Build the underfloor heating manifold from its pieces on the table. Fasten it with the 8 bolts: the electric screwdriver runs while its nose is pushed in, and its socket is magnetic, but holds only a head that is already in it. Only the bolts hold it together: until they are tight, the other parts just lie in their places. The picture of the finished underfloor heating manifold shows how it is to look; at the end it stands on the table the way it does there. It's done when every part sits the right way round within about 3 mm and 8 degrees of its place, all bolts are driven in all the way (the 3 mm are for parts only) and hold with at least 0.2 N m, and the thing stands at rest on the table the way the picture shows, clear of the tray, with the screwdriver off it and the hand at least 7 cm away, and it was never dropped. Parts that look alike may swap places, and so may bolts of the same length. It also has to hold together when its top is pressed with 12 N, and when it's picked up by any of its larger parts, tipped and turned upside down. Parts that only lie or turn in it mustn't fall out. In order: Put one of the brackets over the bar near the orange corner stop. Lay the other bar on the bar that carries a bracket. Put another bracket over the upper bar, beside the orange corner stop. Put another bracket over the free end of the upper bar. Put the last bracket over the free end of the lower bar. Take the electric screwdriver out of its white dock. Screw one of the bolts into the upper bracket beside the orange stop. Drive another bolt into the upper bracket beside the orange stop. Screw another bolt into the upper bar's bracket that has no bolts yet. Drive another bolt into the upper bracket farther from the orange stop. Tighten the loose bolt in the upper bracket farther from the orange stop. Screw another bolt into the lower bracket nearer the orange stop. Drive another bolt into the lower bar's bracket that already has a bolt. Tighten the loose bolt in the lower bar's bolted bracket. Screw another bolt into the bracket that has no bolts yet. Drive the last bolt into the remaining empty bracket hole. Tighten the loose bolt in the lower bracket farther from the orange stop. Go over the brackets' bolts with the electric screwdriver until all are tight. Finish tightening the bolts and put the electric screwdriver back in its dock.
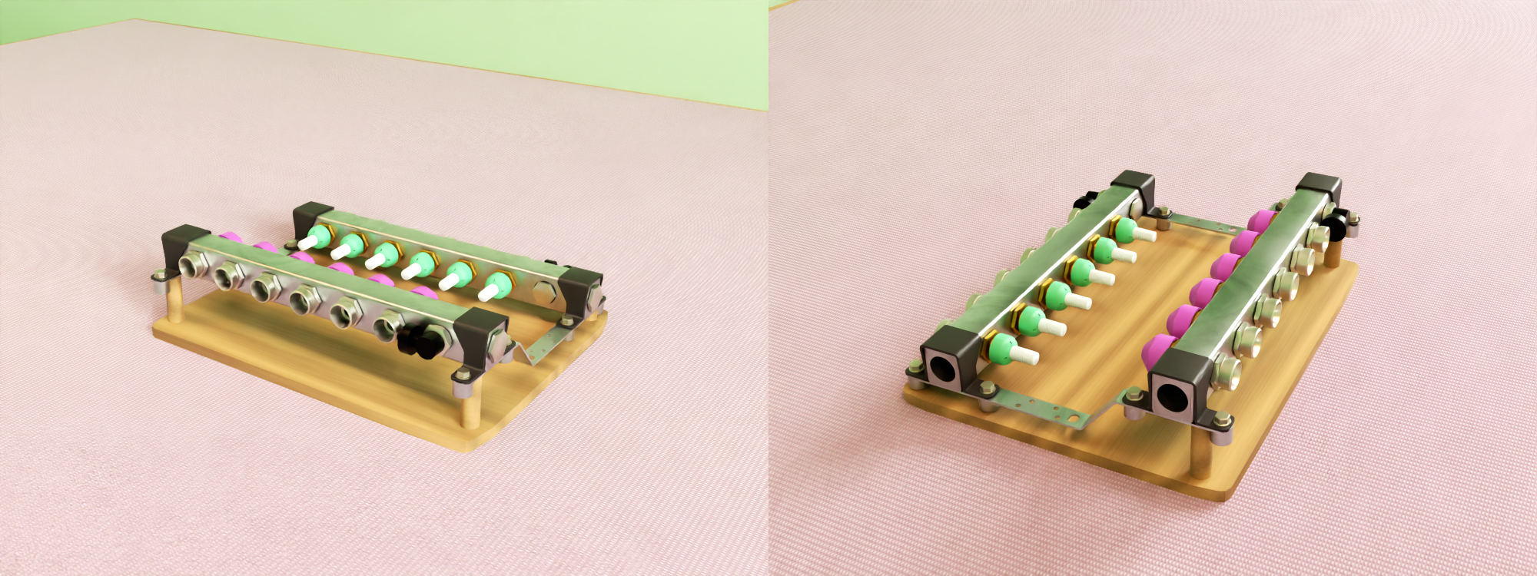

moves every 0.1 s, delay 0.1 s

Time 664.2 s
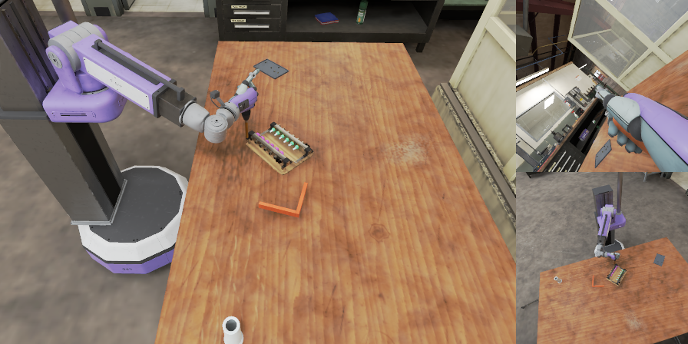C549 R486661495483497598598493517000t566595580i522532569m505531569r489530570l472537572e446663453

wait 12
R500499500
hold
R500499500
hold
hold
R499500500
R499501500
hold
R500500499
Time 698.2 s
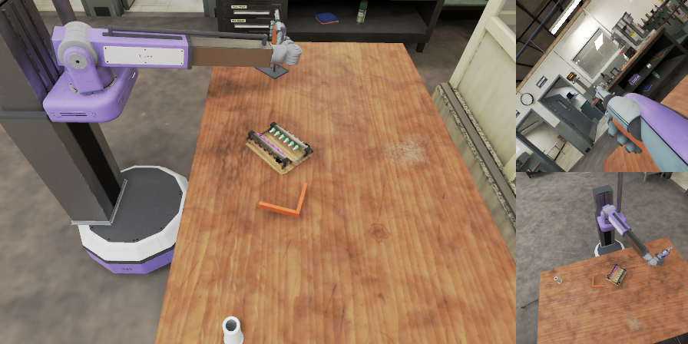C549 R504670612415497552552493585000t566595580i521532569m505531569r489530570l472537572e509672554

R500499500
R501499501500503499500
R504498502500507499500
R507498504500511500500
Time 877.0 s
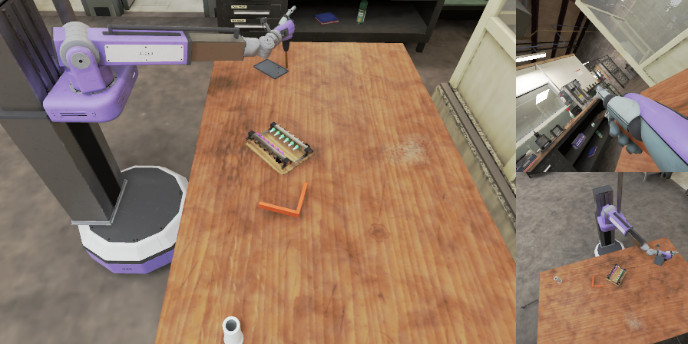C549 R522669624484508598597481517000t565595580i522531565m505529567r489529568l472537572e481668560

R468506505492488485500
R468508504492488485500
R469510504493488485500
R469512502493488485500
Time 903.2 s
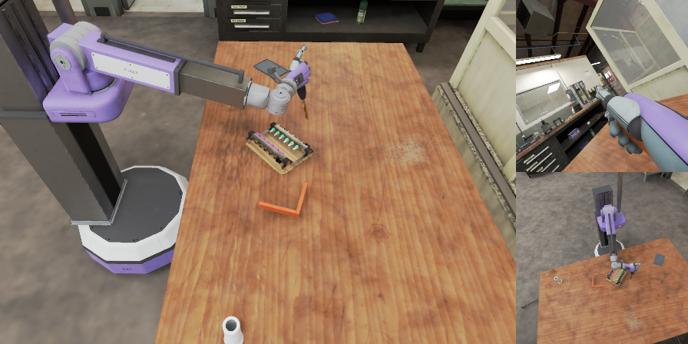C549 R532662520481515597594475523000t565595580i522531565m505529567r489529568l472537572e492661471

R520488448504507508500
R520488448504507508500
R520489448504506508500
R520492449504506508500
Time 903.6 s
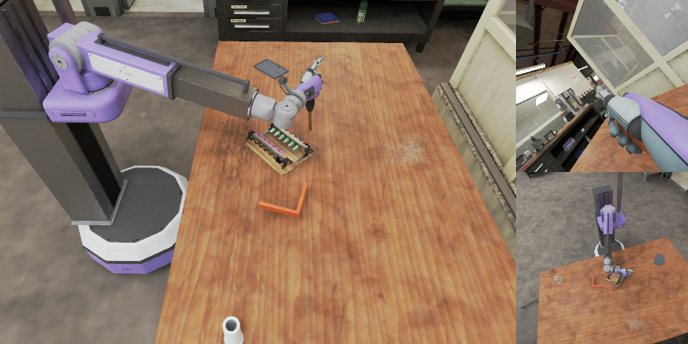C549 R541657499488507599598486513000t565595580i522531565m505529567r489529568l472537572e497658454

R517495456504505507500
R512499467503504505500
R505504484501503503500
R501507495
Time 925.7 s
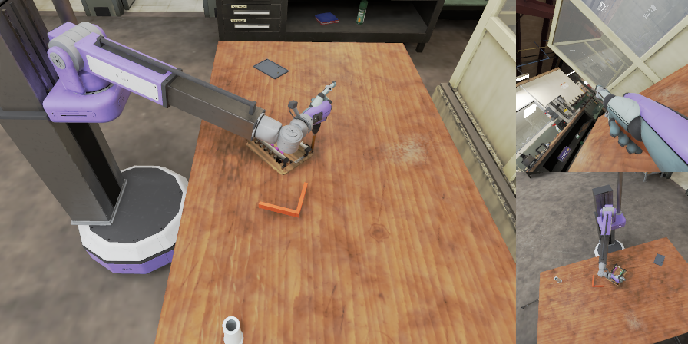C549 R547667485494501600600493506000t565595580i522530565m505529567r489529568l472537572e500667443

R499500500
hold
hold
hold
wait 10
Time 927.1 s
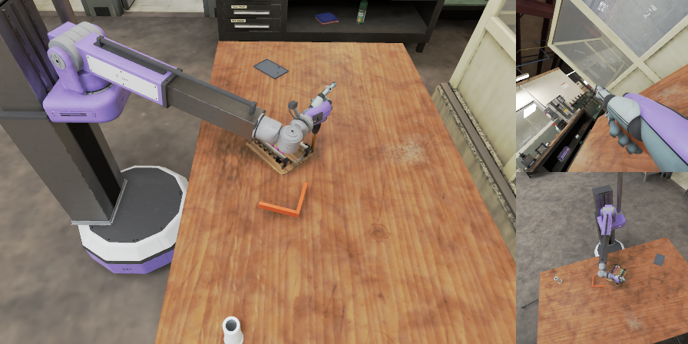C549 R547667485494502600600493506000t565595580i522530565m505529567r489529568l472537572e500667443

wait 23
R499499500
R499500500500500500500
R499501500501500501500
R499502500
R499503500502500500500
R499503500
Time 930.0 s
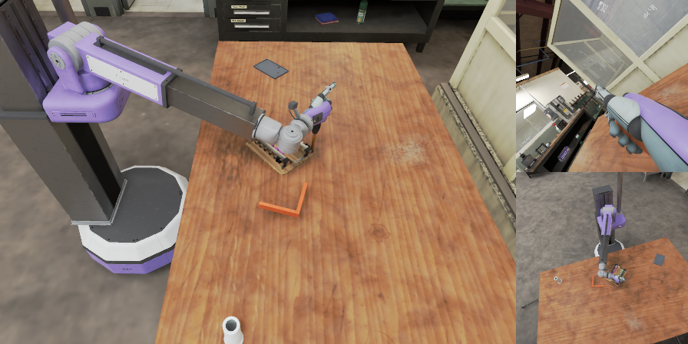C549 R547667485494501600600494506000t565595580i522530565m505529567r489529568l472537572e500668443

hold
hold
R499502500
hold
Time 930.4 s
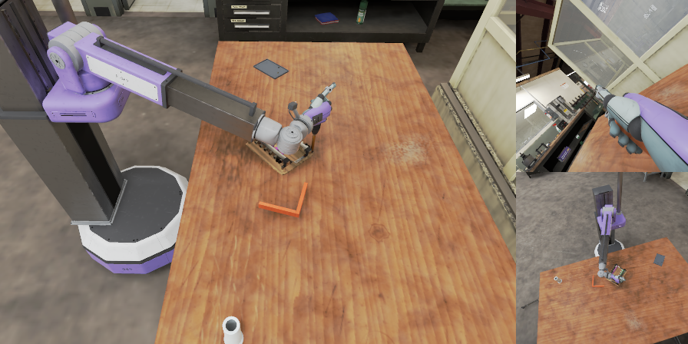C549 R547668485494501600600493506000t565595580i522530565m505529567r489529568l472537572e500668443

R500502500
hold
hold
R499503500
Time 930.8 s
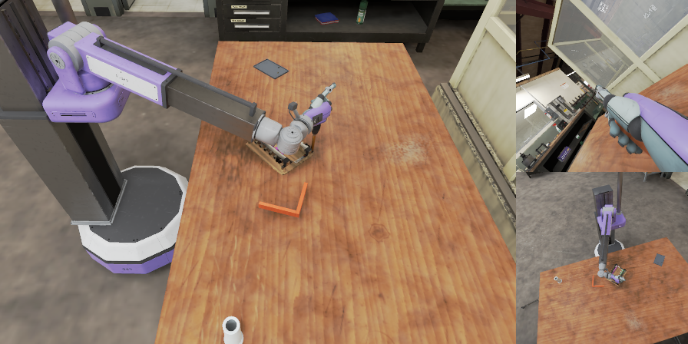C549 R547668485494501600600493506000t565595580i522530565m505529567r489529568l472537572e500668443

hold
hold
hold
hold
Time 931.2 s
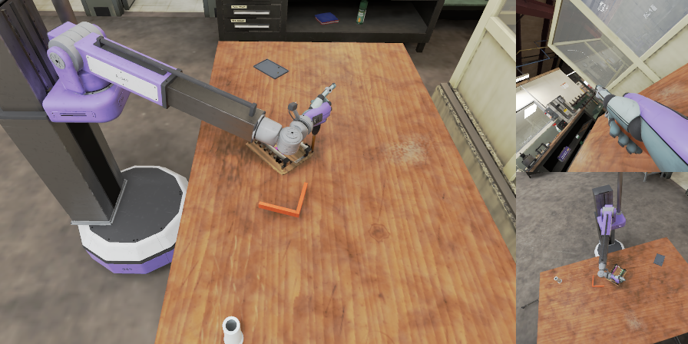C549 R547668485494501600600493506000t565595580i522530565m505529567r489529568l472537572e500669443

hold
hold
hold
hold
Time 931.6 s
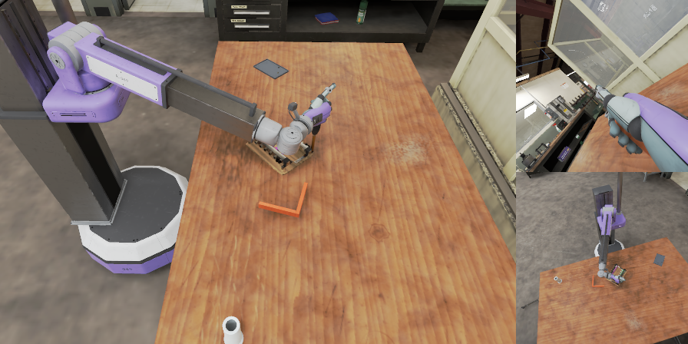C549 R547668485494501600600493506000t565595580i522530565m505529567r489529568l472537572e500669443

R500503500
hold
R499502500
hold
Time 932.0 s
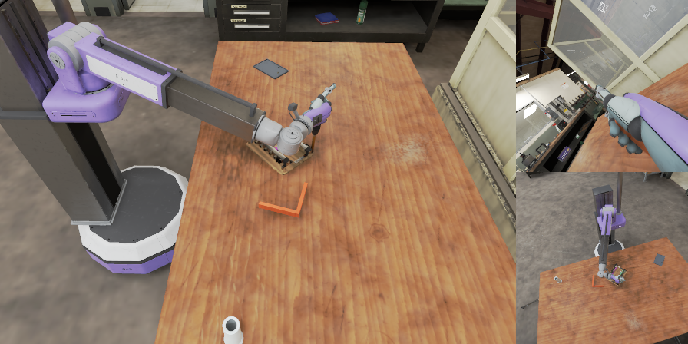C549 R547668485494501600600493506000t565595580i522530565m505529567r489529568l472537572e500669443

hold
R499502500
hold
hold
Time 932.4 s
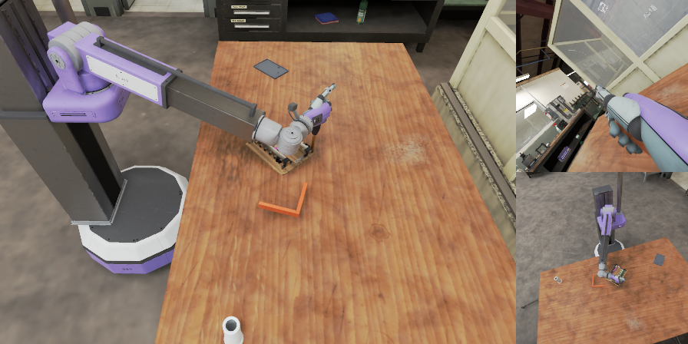C549 R547668485494501600600493506000t565595580i522530565m505529567r489529568l472537572e500669443

hold
hold
hold
Rm500502492
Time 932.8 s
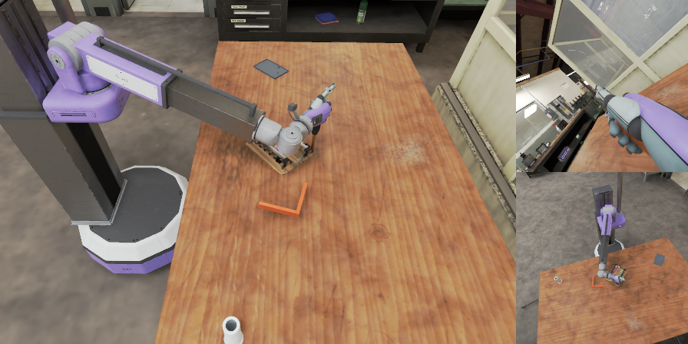C549 R547669485493501600600493507000t565595580i522530564m505529566r489529568l472536572e500669443

hold
hold
hold
hold
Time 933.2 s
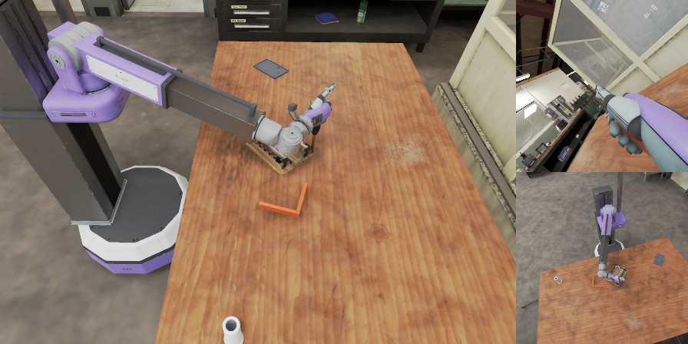C549 R547669485494501600600493506000t565595580i522530564m505529566r489529568l472536572e500669443

hold
hold
hold
hold
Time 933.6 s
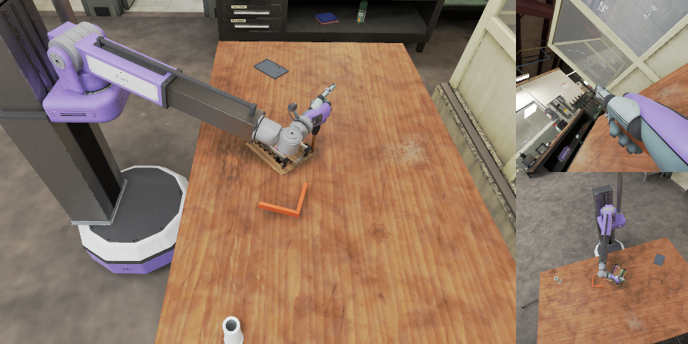C549 R547669485494501600600493506000t565595580i522530564m505529566r489529568l472536572e500669443

hold
hold
hold
hold
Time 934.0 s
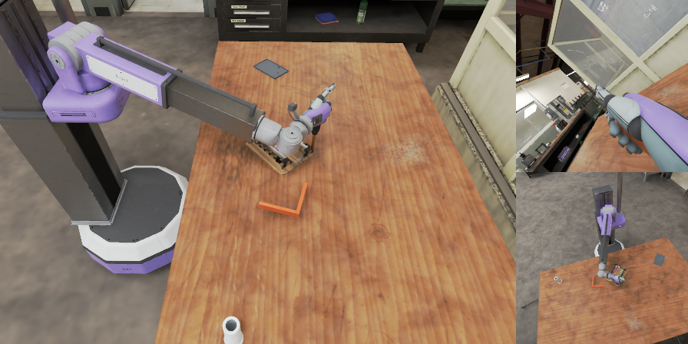C549 R547669485494501600600493506000t565595580i522530564m505529566r489529568l472536572e500669443

hold
hold
hold
hold
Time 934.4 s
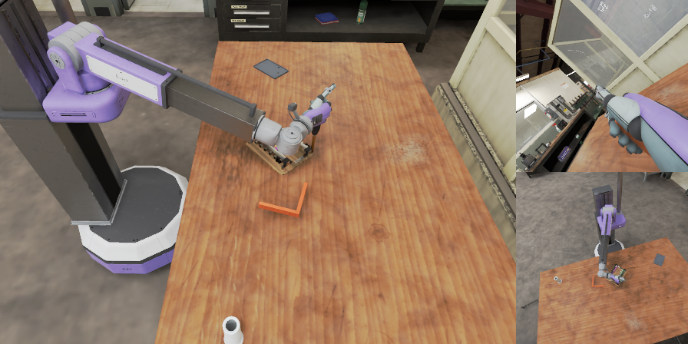C549 R547669485494501600600493506000t565595580i522530564m505529566r489529568l472536572e500669443

hold
hold
hold
hold
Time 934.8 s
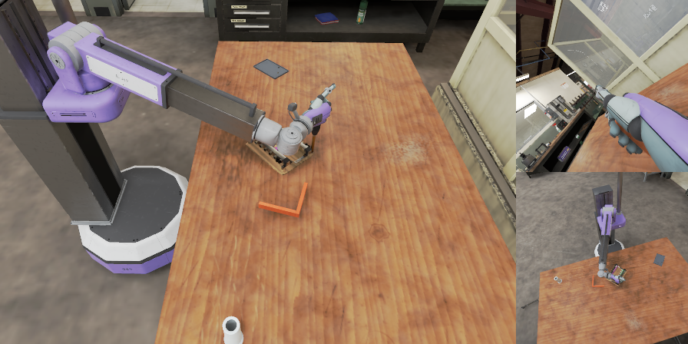C549 R547669485494501600600493506000t565595580i522530564m505529566r489529568l472536572e500669443

hold
hold
hold
hold
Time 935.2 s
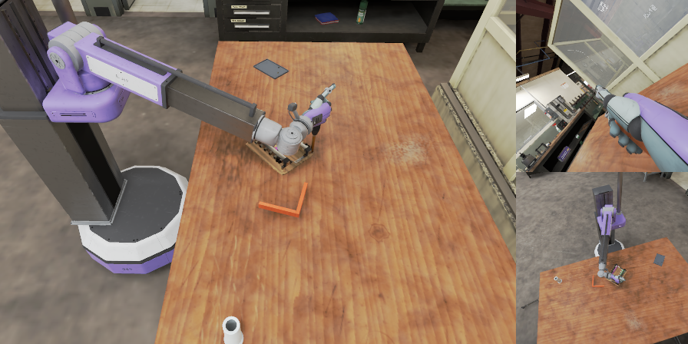C549 R547669485494501600600493506000t565595580i522530564m505529566r489529568l472536572e500669443

hold
hold
hold
hold
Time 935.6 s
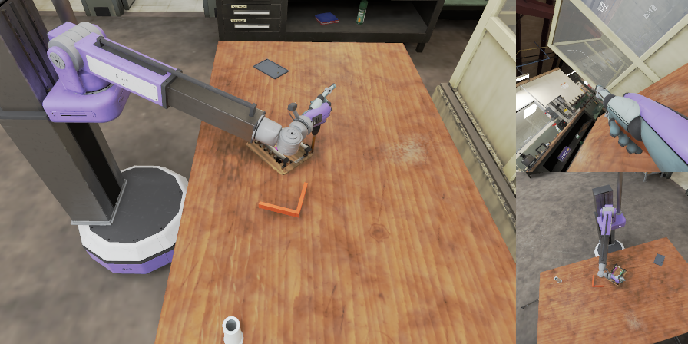C549 R547669485494501600600493506000t565595580i522530564m505529566r489529568l472536572e500669443

hold
hold
hold
hold
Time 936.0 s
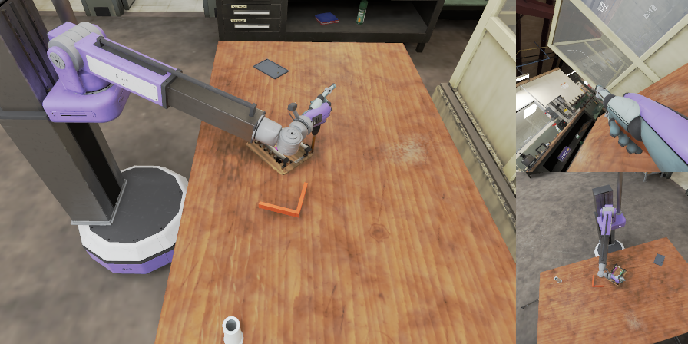C549 R547669485494501600600493506000t565595580i522530564m505529566r489529568l472536572e500669443

R499501500501499501500
R498499500500498501500
R498498500500497500500
R499498500500498500500
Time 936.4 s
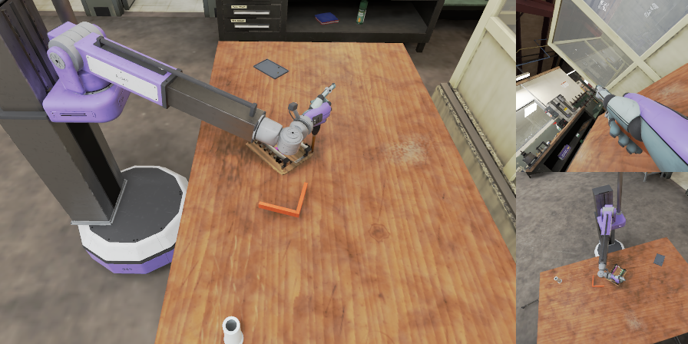C549 R547668485492502600599494508000t565595580i522530564m505529566r489529568l472537572e501668442

R499497500
R499496500500499500500
R499496500500499500500
R499495500
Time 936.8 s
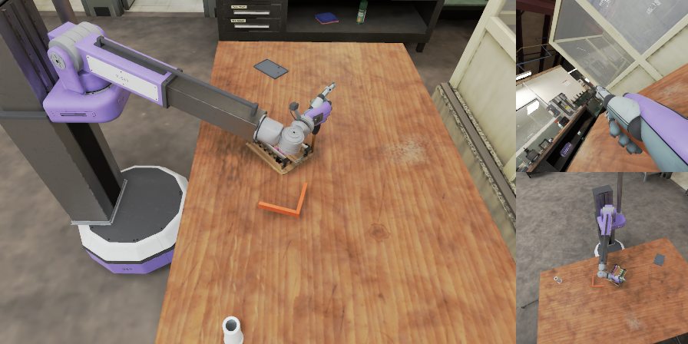C549 R547668485490502599599494510000t565595580i522530564m505529566r489529568l472537572e501668442

R498495500
hold
hold
hold
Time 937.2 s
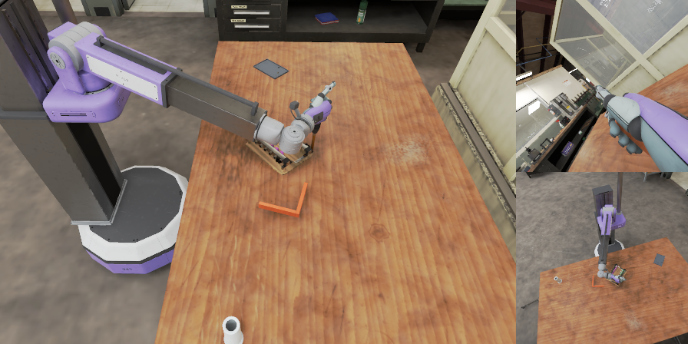C549 R546667485490502599599494510000t565595580i522530564m505529566r489529568l472537572e501667442

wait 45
R499497500
R499493500
R499487500
R499479499500501500500
R498475497500504500500
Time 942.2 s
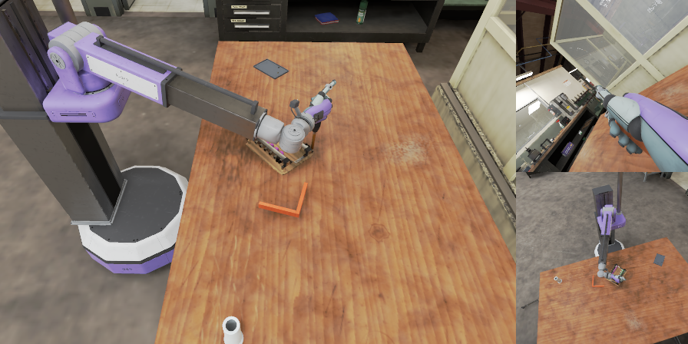C549 R546664485490501599599494510000t565595580i522530564m505529566r489529568l472537572e501663442

R496479492499510500500
R494488488499515500500
R493499487499517500500
R493508489500517500500
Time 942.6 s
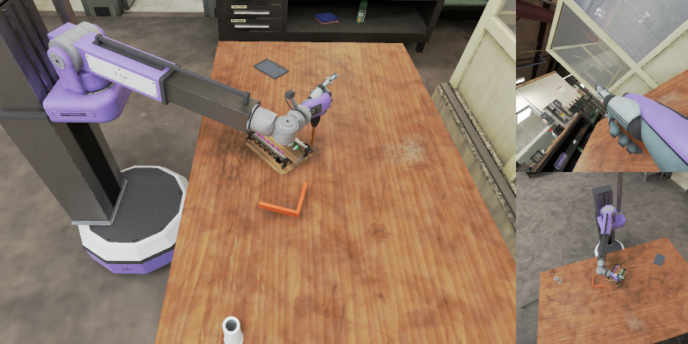C549 R546657482505502600600494495000t565595580i522530564m505529566r489529568l472537572e491659443

R495514491500513500500
R496516494500509500500
R498514497
R498510499
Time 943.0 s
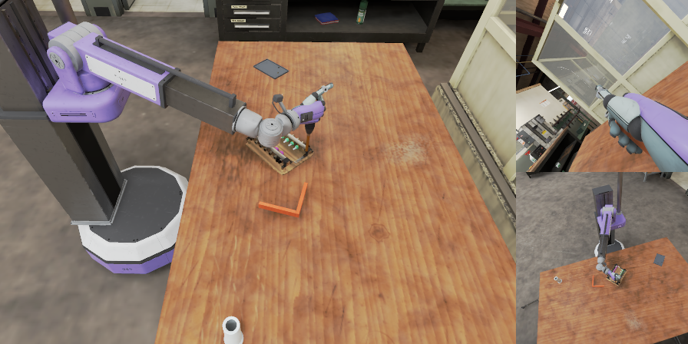C549 R545663478521501598598494479000t565595580i522530564m505529566r489529568l472537572e484664445

hold
hold
R499498500
hold
hold
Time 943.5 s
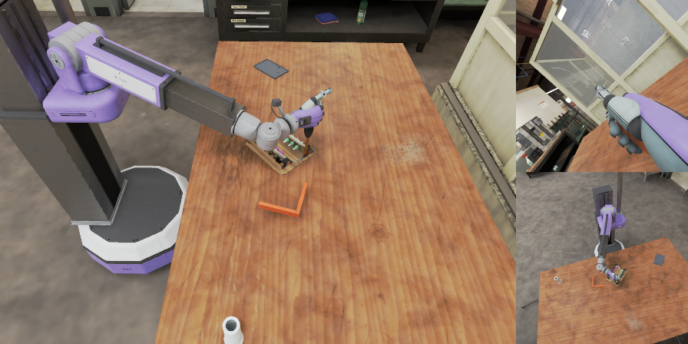C549 R545665478522501598597494478000t565595580i522530564m505529566r489529568l472537572e485666445

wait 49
R498500500
R498502500
R498503500
R498502500
R498501500
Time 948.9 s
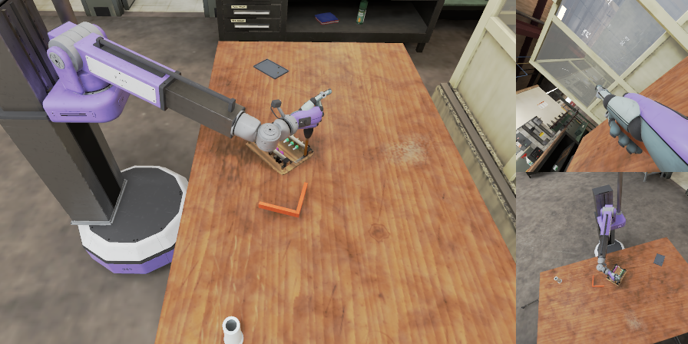C549 R545667478522501598597494478000t565595580i522530564m505529566r489529568l472537572e484667445

R498501500
R499502500
R499503500500500500500
R500504500501500500500
